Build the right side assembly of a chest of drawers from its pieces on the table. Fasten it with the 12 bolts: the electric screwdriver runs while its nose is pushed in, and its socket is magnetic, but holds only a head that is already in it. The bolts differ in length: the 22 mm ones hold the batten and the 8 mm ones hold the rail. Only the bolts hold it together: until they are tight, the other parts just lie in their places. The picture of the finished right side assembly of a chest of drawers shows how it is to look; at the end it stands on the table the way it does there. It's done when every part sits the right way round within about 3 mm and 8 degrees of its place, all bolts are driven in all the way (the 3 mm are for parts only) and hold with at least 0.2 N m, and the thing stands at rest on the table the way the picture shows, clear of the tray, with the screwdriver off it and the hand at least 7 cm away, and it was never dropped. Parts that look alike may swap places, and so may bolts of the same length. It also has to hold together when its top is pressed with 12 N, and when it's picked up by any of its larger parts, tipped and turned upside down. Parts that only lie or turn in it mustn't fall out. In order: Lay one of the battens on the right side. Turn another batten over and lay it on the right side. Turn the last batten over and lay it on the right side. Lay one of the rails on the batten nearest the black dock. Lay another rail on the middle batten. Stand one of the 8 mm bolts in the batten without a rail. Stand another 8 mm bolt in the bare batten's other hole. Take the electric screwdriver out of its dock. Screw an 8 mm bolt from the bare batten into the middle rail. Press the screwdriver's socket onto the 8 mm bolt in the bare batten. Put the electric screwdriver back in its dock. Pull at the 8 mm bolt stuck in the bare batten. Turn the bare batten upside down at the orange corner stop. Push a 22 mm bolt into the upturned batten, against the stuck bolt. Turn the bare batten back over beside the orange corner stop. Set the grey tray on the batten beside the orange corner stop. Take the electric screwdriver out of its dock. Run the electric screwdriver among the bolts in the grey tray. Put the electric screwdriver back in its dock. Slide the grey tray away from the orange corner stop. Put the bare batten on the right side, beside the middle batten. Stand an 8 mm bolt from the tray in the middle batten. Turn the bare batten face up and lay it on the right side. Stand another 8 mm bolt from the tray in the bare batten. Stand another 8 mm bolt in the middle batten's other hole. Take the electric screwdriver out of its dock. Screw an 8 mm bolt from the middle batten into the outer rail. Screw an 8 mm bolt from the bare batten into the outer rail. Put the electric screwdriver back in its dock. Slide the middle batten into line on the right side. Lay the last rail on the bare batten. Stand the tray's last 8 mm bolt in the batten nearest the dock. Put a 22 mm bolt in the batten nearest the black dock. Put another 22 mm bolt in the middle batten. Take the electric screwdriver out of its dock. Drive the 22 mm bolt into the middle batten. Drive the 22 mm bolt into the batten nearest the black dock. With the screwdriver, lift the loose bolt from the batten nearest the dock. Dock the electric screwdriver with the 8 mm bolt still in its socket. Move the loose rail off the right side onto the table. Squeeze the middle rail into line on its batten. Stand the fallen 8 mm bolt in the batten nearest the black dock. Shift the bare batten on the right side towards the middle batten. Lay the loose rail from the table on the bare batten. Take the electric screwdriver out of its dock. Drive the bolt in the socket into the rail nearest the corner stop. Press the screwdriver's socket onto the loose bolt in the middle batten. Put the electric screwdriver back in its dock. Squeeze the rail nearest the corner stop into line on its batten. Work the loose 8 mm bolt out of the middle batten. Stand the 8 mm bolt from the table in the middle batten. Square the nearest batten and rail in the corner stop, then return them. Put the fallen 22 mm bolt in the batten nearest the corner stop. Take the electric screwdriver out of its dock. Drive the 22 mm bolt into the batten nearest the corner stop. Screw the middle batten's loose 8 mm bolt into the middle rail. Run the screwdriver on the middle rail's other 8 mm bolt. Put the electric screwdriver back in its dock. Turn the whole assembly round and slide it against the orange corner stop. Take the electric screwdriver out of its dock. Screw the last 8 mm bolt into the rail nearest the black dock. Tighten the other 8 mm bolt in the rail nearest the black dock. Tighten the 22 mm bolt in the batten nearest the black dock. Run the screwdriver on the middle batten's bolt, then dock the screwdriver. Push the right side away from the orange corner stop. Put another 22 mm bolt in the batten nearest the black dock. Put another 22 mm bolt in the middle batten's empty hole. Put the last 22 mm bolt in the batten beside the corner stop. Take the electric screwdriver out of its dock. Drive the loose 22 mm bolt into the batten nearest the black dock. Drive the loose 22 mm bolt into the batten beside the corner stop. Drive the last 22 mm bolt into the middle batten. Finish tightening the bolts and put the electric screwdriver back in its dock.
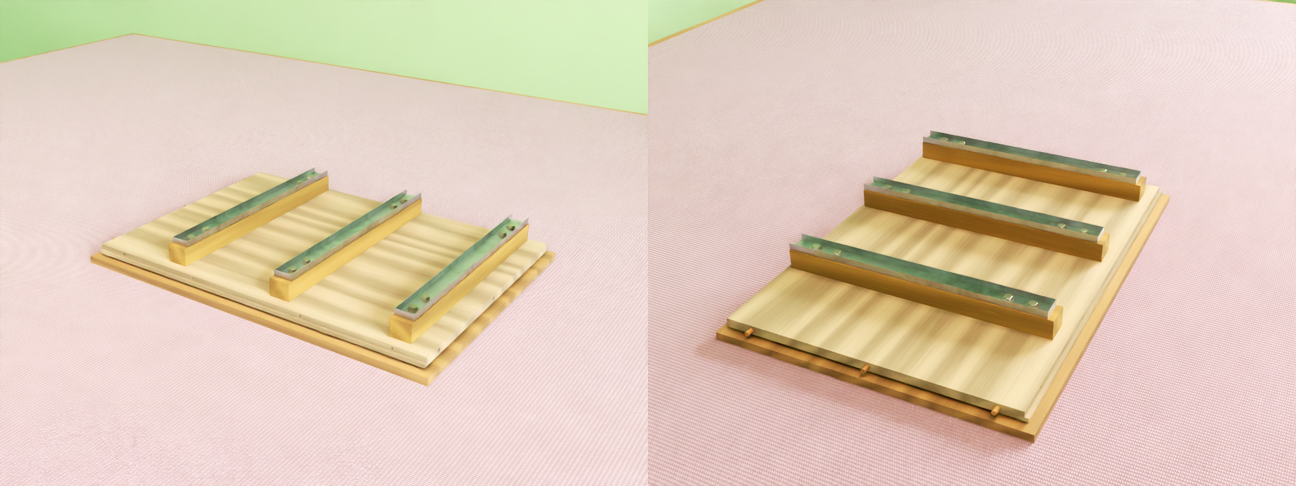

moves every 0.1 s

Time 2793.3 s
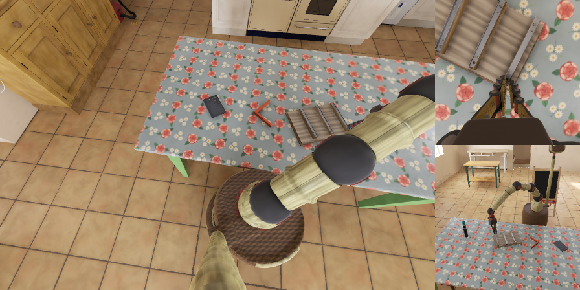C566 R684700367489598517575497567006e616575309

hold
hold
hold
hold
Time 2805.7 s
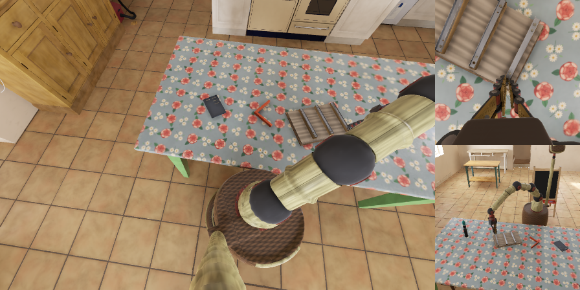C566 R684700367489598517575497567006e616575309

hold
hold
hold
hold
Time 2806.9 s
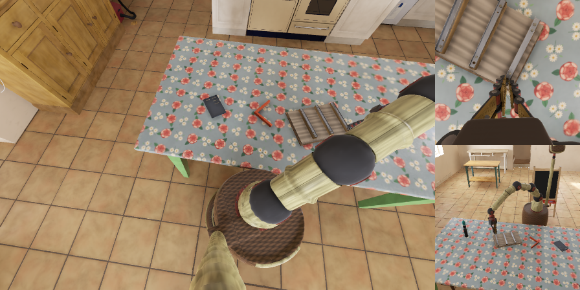C566 R684700367489598517575497567006e616574309

hold
hold
hold
hold
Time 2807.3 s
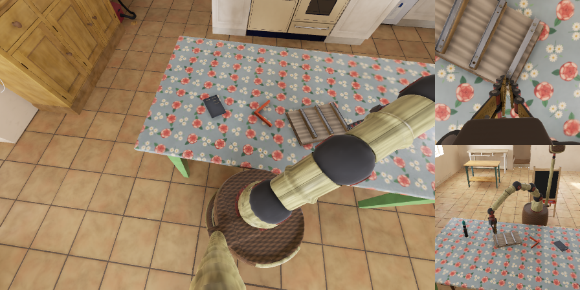C566 R684700367489598517575497567006e616574309

hold
hold
hold
hold
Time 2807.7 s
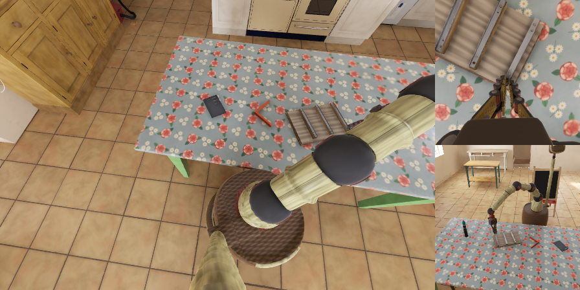C566 R684700367489598517575497567006e616574309

hold
hold
hold
hold
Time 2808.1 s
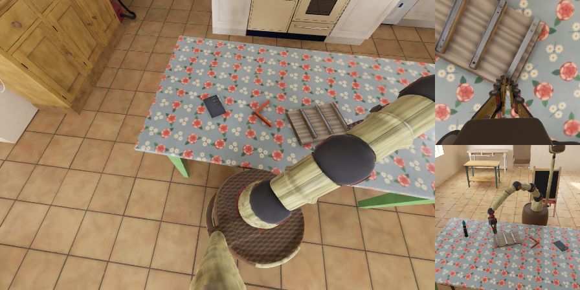C566 R684700367489598517575497567006e616574309

R500499499
R500500499
R499501499
R499498499
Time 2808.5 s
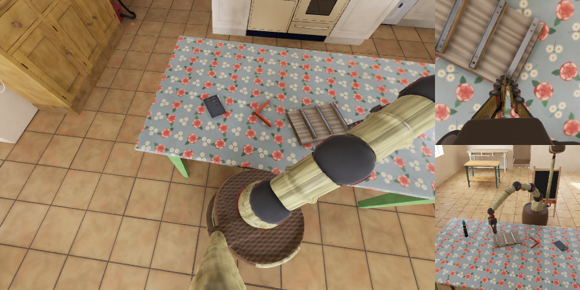C566 R684700367489598517574497567006e617575310

hold
hold
hold
hold
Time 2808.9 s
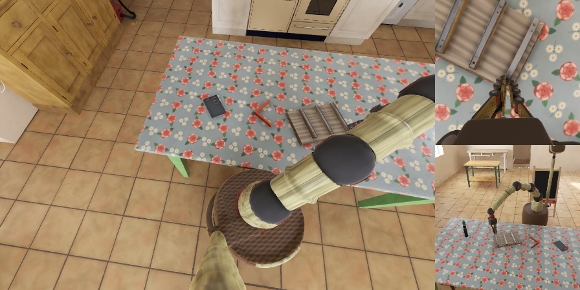C566 R684700367489598517575497567006e616575309

hold
hold
hold
hold
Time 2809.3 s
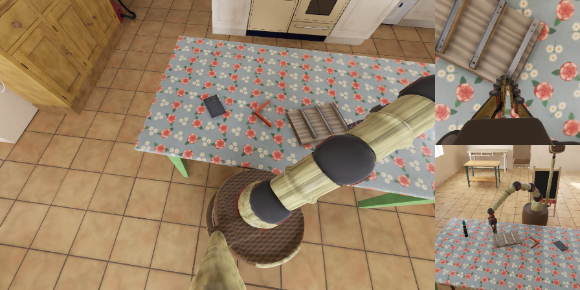C566 R684700367489598517575497567006e616575309

hold
hold
hold
hold
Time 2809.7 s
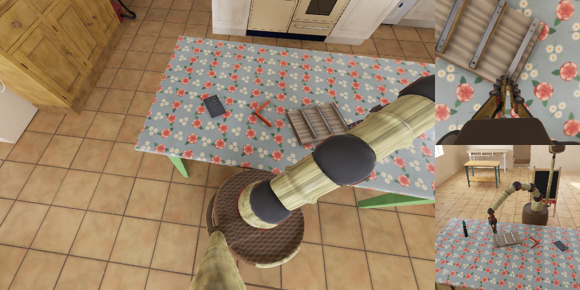C566 R684700367489598517575497567006e616575309

hold
hold
hold
hold
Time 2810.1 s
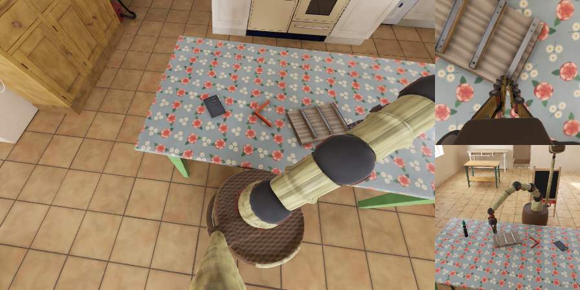C566 R684700367489598517575497567006e616575309

hold
hold
hold
hold
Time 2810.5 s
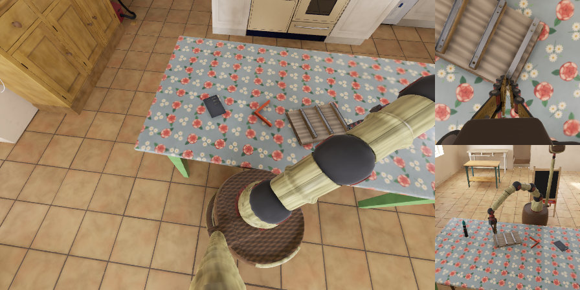C566 R684700367489598517575497567006e616575309

hold
hold
hold
hold
